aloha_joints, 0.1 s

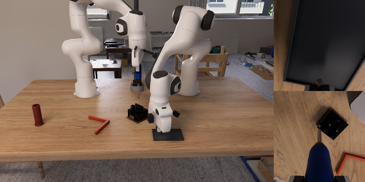R joints 18 -10 28 136 9 53 -39, 380 -5 287, -3 3 -100, 98 -17 -3, 34. L joints 12 38 15 113 -18 31 -36, 598 83 40, 0 0 -100, 97 26 0, 2. Camera 1541 -49 631, -92 3 -38, 3 100 0
[0.201, 0.662, 0.265, 1.975, -0.314, 0.547, -0.623, 0.03, 0.321, -0.180, 0.493, 2.375, 0.162, 0.924, -0.686, 0.43]

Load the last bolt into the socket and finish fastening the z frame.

[0.212, 0.634, 0.243, 2.001, -0.295, 0.553, -0.545, 0.05, 0.321, -0.181, 0.493, 2.373, 0.163, 0.927, -0.687, 0.00]
